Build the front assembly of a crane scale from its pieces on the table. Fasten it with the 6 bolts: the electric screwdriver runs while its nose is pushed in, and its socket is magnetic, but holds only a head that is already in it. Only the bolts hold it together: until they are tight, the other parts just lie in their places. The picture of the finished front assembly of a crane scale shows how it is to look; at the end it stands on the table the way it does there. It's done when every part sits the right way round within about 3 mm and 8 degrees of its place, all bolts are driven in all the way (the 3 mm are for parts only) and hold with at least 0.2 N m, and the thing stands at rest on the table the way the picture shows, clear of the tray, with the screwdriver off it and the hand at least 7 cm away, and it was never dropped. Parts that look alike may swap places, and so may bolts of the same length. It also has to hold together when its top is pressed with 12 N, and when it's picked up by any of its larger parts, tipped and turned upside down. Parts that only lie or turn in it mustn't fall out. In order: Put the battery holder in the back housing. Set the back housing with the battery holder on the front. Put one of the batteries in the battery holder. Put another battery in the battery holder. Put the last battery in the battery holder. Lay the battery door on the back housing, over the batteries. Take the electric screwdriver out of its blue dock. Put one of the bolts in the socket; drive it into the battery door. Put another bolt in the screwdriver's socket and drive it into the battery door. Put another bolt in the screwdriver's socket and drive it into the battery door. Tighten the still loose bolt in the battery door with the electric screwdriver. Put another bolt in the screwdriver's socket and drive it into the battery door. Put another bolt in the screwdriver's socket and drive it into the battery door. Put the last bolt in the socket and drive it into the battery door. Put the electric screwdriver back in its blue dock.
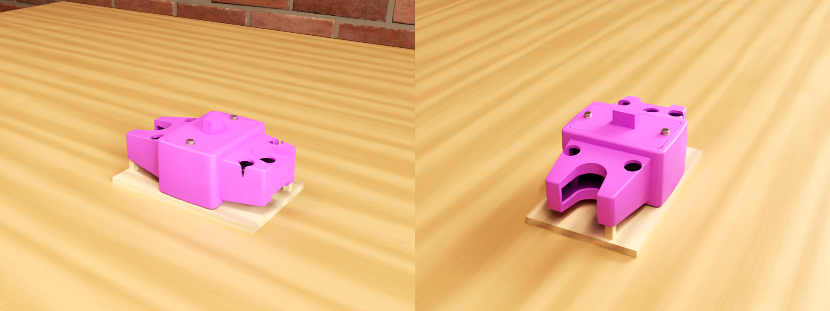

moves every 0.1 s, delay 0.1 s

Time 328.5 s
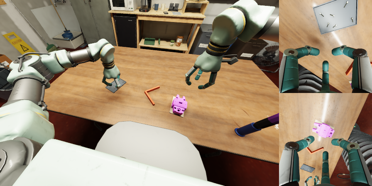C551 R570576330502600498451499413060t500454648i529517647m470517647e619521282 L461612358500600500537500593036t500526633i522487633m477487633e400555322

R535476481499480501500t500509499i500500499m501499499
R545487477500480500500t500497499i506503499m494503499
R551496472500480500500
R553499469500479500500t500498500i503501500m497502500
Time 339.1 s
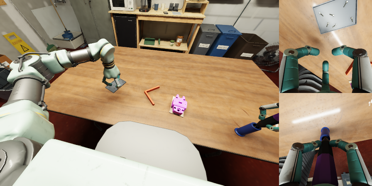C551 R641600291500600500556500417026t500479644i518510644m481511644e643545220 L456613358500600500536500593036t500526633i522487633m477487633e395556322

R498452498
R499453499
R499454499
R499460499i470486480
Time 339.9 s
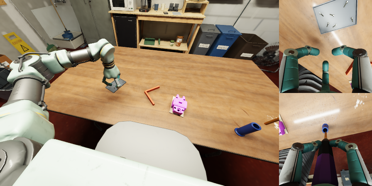C551 R641573290500600500556500417026t500480644i518510644m481511644e642536223 L456613358500600500536500593036t500526633i522487633m477487633e395556322

hold
hold
Ri470487480
hold
hold
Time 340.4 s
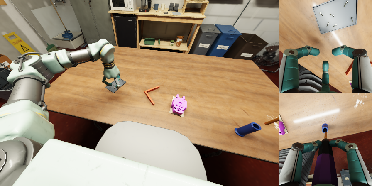C551 R641573291500600500556500417026t500480644i518510644m481511644e642536223 L456613358500600500536500593036t500526633i522487633m477487633e395556322

Rm531484479
hold
Rt500520489
hold
hold
hold
hold
hold
Ri470487479
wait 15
Rm532484478
hold
Ri469488479
hold
hold
hold
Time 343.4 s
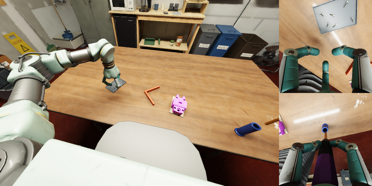C551 R641573291500600500556500417026t500480644i517511644m481511644e642536223 L456613358500600500536500593036t500526633i522487633m477487633e395556322

hold
Rt500519490
hold
hold
hold
hold
hold
hold
hold
hold
Rm533485477
hold
hold
hold
hold
hold
hold
hold
hold
hold
Rm533484477
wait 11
Rt499518490
hold
Rm533484476
hold
Rt499518491
L499499500t500499500i499500500m501500500
L497502507500503500500
L496506516500507500500t500496500i497502500m503502500
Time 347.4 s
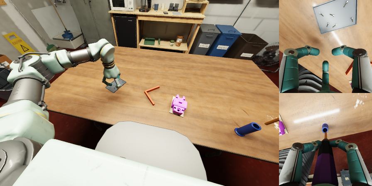C551 R641573291500600500556500417026t500480644i518511644m481511644e642536223 L456613358500600500536500593036t500526633i522487633m477487633e395556322

L493511530500513500500t500496498i495503497m504503497
L491515540500517500500t500491496i489506494m510506494
L490517546501521500500t500487492i483510488m517509488
Rm534484476 L490517547501522500500t500487493i484509489m516509489
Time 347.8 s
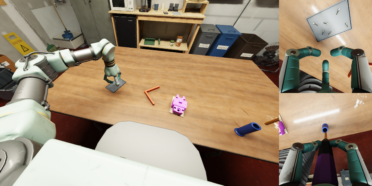C551 R641573291500600500556500417026t500480644i518511644m481511644e642536223 L455617368500600500549500587025t500521631i517490630m482490630e399556324

L489517545501522500500t500489494i487508491m514508491
Rt499518491 L489518543501521500500t500492499i492505497m508505498
Rt499518491 L490521534501517500500t500496501i494502500m505502501
Rt499518491 L492522523501512499500i494502499
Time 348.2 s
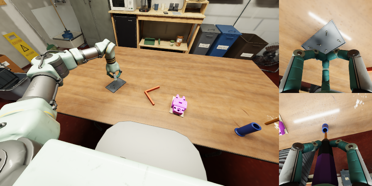C551 R641573290500600500556500417026t500480644i518511644m481511644e642536223 L451624385500600499571500570000t500509626i507497625m493497624e409558329

Rt499518491 L494519511501506500500t500507505i507495506m493495506
Rt499518491 L497513504t500507505
Rt499518491i469488479 L499507500m493496505
Rt499518491
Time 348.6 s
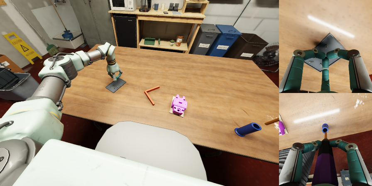C551 R641573290500600500556500417026t500480644i518511644m481511644e642536223 L449631391500600500578500562008t500513631i510494630m490494630e414561331

Rt499518491
Rt499518491
Rt499518491
Rt499518491
Rt499518491
Rt499518491
Rt499518491
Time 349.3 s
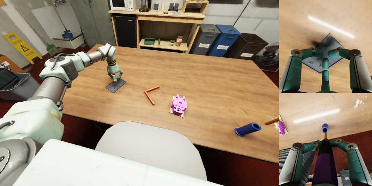C551 R641573290500600500556500417026t500480644i518511644m481512644e642536223 L449632392500600500578500562015t500516633i513492632m487492632e414562331

Rt499518491
Rt499518491m534484475
Rt499518491
hold
Rt499517491
Rt499517491
Rt499517491
Rt499517491
Rt499517491
Rt499517491
Rt499517491 L499501499
Rt499517491 L499504500
Rt499517491 L499506500
Rt499517491i469489479 L500506499
Rt499517491 L500505499
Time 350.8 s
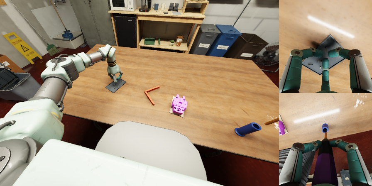C551 R641573290500600500556500417026t500480644i518511644m481512644e642536223 L449635392500600500578500562015t500516633i513492632m487492632e415563331

Rt499517491 L499506499500499499500
Rt499517491 L499506499
Rt499517491 L499505499
Rt499517491 L500504500
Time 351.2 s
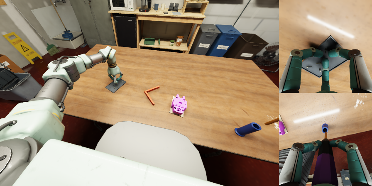C551 R641573290500600500556500417026t500480644i518511644m481512644e642536223 L449637392500600500578500563015t500516633i513492632m487492632e415565331

Rt499517491 L500504500
Rt499517491 L500505499
Rt499517491 L499505499
Rt499517491 L498504498
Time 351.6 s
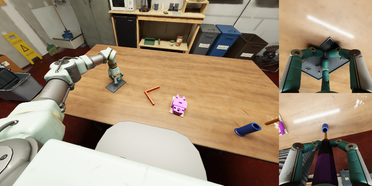C551 R641573290500600500556500417026t500480644i518511644m481512644e642536223 L449639392501600500578499563015t500516633i513492632m487492632e416566331

Rt499517491 L499498498
Rt499517491
Rt499517491 L498498499i501499502
Rt499517491 L498499499i501499501
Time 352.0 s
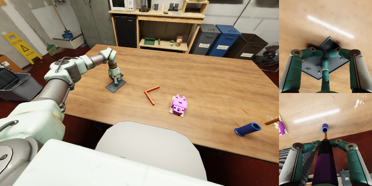C551 R641573291500600500556500417026t500480644i518511644m481512644e642536223 L449639392500600500578500563015t500516633i513492632m487492632e416566331

Rt499517491
Rt499517491
Rt499517491
Rt499517491
Rt499517491
Rt499517491 L499500499
Rt499517491 L498501499
Rt499517491 L498502499
Rt499517491 L499503499i502499501
Rt499517491 Lt500499499i500501500m501501499
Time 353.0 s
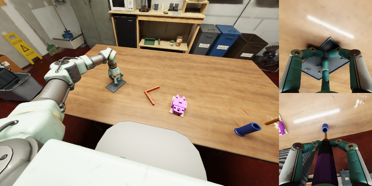C551 R641573290500600500556500417026t500480644i518511644m481512644e642536223 L449639392500600500578499563015t500516633i513492632m487492632e416566331

Rt499517491 Lt500497498i497502499m504502498
Rt499517491 Lt500495497i494504497m507504496
Rt499517491 L499502498
Rt499517491 L499502498t500496498i496503498
